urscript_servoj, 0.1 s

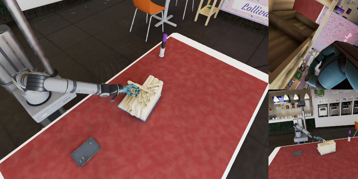R joints 1 54 49 94 -27 -20 -95, 543 417 176, 88 32 -34, -34 94 0, 0, tips 14 34 91, 16 44 91, 6 36 58. Torso joints 516. Base. Camera 892 -31 946, -40 46 -79, 74 67 1
servoj([0.0088, 0.9425, 0.8513, 1.6412, -0.4760, -0.3544, -1.6576])
rq_move(255)
set_thumb([0.014, 0.034, 0.091])
set_index([0.016, 0.044, 0.091])
set_middle([0.006, 0.036, 0.058])
set_torso([0.516])
set_base([0.000, 0.000, 0.0000])

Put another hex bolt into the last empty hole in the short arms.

servoj([-0.0035, 0.9671, 0.8366, 1.6346, -0.4828, -0.3724, -1.6646])
set_thumb([0.015, 0.035, 0.090])
set_index([0.016, 0.043, 0.090])
set_middle([0.005, 0.036, 0.059])
